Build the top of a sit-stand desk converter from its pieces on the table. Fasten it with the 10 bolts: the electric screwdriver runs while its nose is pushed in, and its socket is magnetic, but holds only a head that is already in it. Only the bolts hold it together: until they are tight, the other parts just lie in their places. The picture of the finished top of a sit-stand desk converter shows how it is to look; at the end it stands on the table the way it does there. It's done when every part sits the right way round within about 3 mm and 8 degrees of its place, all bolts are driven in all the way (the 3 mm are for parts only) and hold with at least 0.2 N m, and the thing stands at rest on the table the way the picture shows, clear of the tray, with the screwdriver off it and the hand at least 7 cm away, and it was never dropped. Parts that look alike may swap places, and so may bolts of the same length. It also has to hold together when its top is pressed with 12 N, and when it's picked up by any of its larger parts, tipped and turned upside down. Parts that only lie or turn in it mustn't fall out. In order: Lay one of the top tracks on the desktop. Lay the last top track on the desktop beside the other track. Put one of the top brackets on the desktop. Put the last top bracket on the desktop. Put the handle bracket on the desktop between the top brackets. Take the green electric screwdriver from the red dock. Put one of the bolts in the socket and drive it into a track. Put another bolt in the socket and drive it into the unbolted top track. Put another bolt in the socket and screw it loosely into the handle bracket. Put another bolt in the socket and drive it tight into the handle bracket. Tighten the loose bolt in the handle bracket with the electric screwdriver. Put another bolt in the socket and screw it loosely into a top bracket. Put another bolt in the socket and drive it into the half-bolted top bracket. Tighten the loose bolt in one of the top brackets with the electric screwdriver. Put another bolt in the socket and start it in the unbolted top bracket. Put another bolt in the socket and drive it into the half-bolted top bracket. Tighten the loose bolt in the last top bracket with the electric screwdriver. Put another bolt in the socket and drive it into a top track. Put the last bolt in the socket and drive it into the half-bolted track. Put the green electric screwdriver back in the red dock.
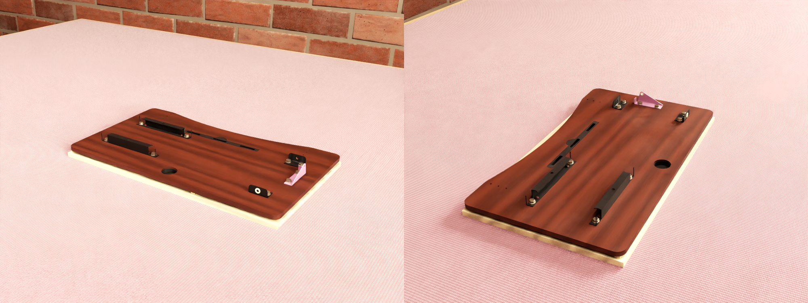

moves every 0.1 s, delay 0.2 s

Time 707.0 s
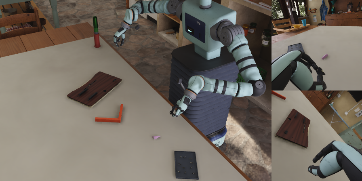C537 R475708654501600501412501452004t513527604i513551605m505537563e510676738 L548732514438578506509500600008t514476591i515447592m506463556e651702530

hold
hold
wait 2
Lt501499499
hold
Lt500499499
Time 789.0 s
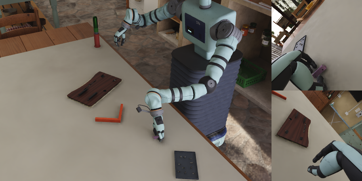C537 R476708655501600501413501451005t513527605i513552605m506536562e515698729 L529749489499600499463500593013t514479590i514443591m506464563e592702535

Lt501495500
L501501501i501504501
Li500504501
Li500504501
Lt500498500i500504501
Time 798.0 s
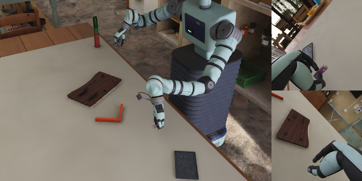C537 R476708652504600498410503457005t513527605i513552605m506536562e514699727 L528732490498600500467499595003t515473591i516452591m506463556e591704537

R499502485491513493500 L495497512502510503500
R500503484492514492500 L495497512502511503500
R500502484492514491500 L494496512503511503500
R500502484492513490500e497506483 L495497512503510503500
R499502484492513490500 L495497512502510504500
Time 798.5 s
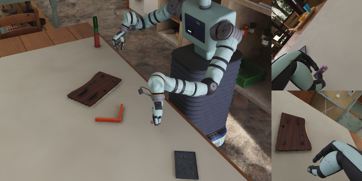C537 R476710644515597481403511479005t513527605i513552605m506536562e511700721 L525731496494600504485495599003t515473591i516452591m506463556e595705536

R500503484493513489500 L494496513502511504500
R500503484493512489500 L495496513502511504500
R500503484493512488500 L495497512501510504500
R500502484494512488500 L495497512501510504500
R500503484494512487500 L495497512502510504500
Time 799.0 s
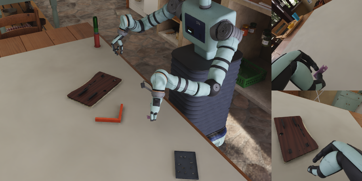C537 R475713634528588462405530500005t513527605i513552605m506536562e509702713 L521730503489599510506491599002t515472591i516452591m506463556e599707536

R500503484494512487500 L495497512502511504500
R500503484495511487500 L495497513501511504500
R500503484495510486500 L495496513501510505500e506499496
R500503484495510486500 L495496512501510505500
R500503484496510485500 L495497512501510505500
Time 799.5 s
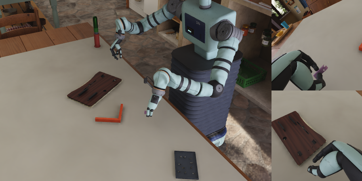C537 R475715624539575446417554516005t513527605i513552605m506536562e507702705 L517729510484598515527490596002t515472591i516452591m506463556e602708535

R500503484496509485500e499502482 L495497513501510505500
R500503484495508485500 L495496513501510505500
R500504484496508484500 L495496513500510505500
R499504484497508484500 L495497512500510505500
R500504484496508484500 L495497512500510505500
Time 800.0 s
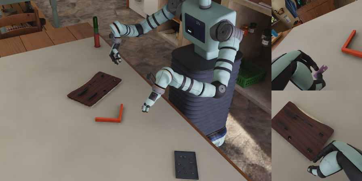C537 R475717614548557433441577523005t513527605i513552605m506536562e506702697 L514728517478596519546492589002t515472591i516452591m506463556e606708534

R501503484496507484500 L495496512500510505500
R501503484497506483500 L495496512500510505500
R500503483497505483500 L495497512500510505500
R500503483497504483500 L494497512500510506500
R500503484497504483500 L494497513500510506500
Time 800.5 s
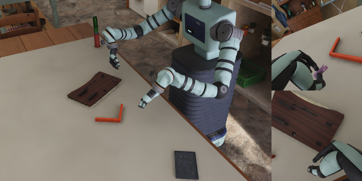C537 R475719604553536423472593524005t513527605i513552605m506536562e505701688 L511727524473594524562498578002t515472591i516452591m506463556e608709534

R501503484498504484500 L495497513500510506500
R503504483498503485500 L495496513500510506500
R506503481498502487500 L494496513499510506500
R508501481498502490500 L494497512499510506500
R509501482499501493500 L495497512500509506500
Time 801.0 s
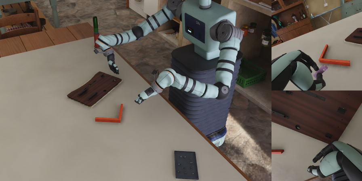C537 R475721594556514418505598521005t513527605i513552605m506536562e505698676 L507726531468590529576506565002t515472591i516452591m506463556e610710534

R510501483500501496500 L495497513500509506500
R510500485500501498500 L495497513499510506500
R508499488 L495497513499509506500
R507499492 L495497513499509507500
R505499495 L494497513499509507500
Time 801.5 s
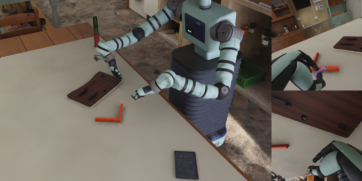C537 R479722584556506417518596519005t513527605i513552605m506536562e506696667 L503725538464587533585516550002t515472591i516452591m506463556e611711535

R503498498 L494497512499509506500
R502498500 L494496512498509507500
L495496513498509507500
L495497514498509507500
L495497513498509507500
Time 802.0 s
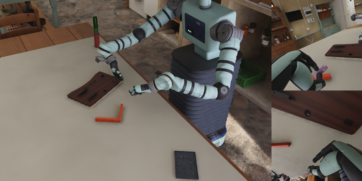C537 R481723580556506417518596519005t513527605i513552605m506536562e507696665 L500724544459583537590528534002t515472591i516452591m506463556e610711535

L495497513499509507500
L494497513499508507500
L494496513498508507500i500502500
L494496513497508507500
L495497513498508507500
